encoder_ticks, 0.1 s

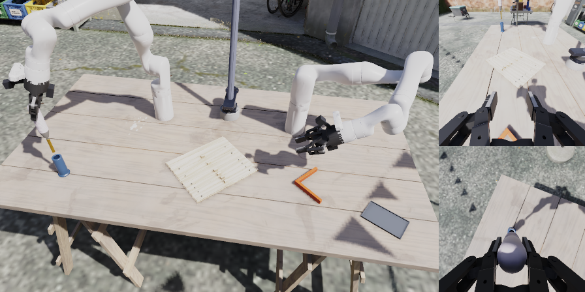R joints -9 22 26 82 4 61 143, 516 -636 324, 14 -34 -93, -92 -38 0, 35. L joints -80 74 -84 108 15 62 86, 400 322 206, 0 -87 -50, -100 0 0, 50. Camera 1323 159 1017, -72 -12 -68, -16 99 0
1947,2296,2339,2981,2093,2737,3670,35,1142,2886,1090,3274,2215,2757,3026,50

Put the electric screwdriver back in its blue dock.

1945,2305,2335,3014,2094,2696,3662,25,1142,2887,1090,3274,2215,2757,3026,50
